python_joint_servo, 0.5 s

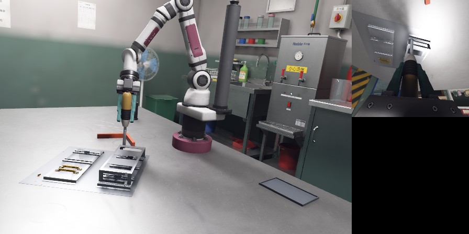R joints 19 14 133 38 45 -134, 322 14 145, 24 43 -87, -88 47 0, 33. Camera 711 862 376, -57 -79 -22, -82 56 10
arm.servo_j([0.335, 0.240, 2.324, 0.669, 0.790, -2.346])
arm.gripper.move(0.033)

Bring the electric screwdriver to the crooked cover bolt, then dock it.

arm.servo_j([0.328, 0.265, 2.332, 0.711, 0.762, -2.376])
arm.gripper.move(0.000)
